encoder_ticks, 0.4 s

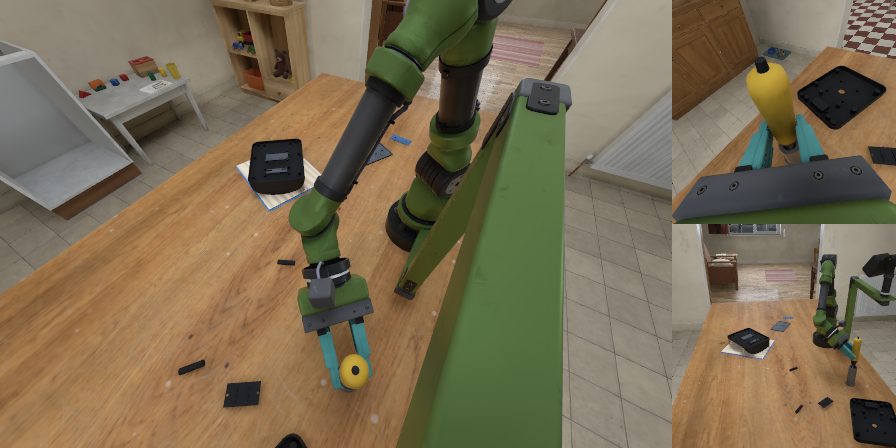R joints -54 15 10 129 -83 -61 -118, 9 409 162, -60 60 -53, 70 71 -1, 34. Camera 16 436 537, 29 -51 -81, -87 -49 0
1437,2216,2167,3510,1104,1354,704,34

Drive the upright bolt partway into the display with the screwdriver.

1450,2111,2172,3476,1044,1299,879,1
